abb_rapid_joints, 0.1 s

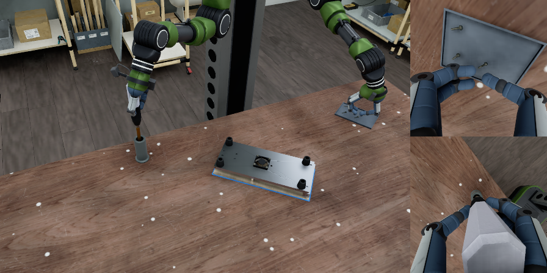R joints 68 9 102 2 -74 155, 240 -692 984, -23 -10 -97, -67 74 8, 19, tips 0 -18 145, 12 20 146, -12 17 146. L joints -16 12 66 -23 -60 -125, 528 105 787, -18 -10 -98, 85 49 -20, 9, tips 0 13 130, 12 -12 130, -12 -12 131. Torso joints 743. Base. Camera 1071 -1044 1683, -59 44 -68, 59 81 2
T_ROB_R: MoveAbsJ [67.7,8.6,102.5,1.6,-73.6,154.6], vmax, fine, tool0;
T_ROB_R: g_MoveTo 19.2;
T_ROB_R: Set_thumb [0.0,-17.8,144.7];
T_ROB_R: Set_index [11.5,19.7,145.5];
T_ROB_R: Set_middle [-11.5,17.4,145.8];
T_ROB_L: MoveAbsJ [-16.4,12.3,66.0,-23.0,-60.1,-125.3], vmax, fine, tool0;
T_ROB_L: g_MoveTo 8.7;
T_ROB_L: Set_thumb [0.0,13.5,129.7];
T_ROB_L: Set_index [11.5,-12.3,130.2];
T_ROB_L: Set_middle [-11.5,-12.2,130.6];
Set_torso [742.6];
Set_base [0.0,0.0,0.0];

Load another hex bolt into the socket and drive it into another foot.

T_ROB_R: MoveAbsJ [67.8,7.7,99.6,1.7,-69.5,154.4], vmax, fine, tool0;
T_ROB_R: g_MoveTo 4.5;
T_ROB_R: Set_thumb [0.0,11.3,130.1];
T_ROB_R: Set_index [11.5,-6.4,132.5];
T_ROB_R: Set_middle [-11.5,-1.6,138.7];
T_ROB_L: Set_thumb [0.0,13.3,129.5];
T_ROB_L: Set_index [11.5,-12.5,130.1];
T_ROB_L: Set_middle [-11.5,-12.0,130.5];
Set_base [0.0,0.2,0.0];
